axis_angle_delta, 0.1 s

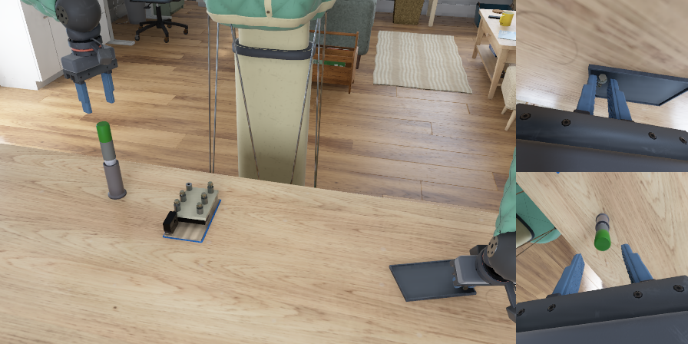R 557 -266 266, 0 0 -100, 94 -34 0, 56. L 684 579 23, -50 -13 -86, 25 -97 0, 18. Base. Camera 1413 334 721, -81 -21 -55, -24 97 0

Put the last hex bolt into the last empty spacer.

right position: 0.0 0.0 0.0
left position: 0.1 -0.4 -0.1; rotation: -0.01 0.01 -1.00 5.0
base: 0.0 0.0 0.0
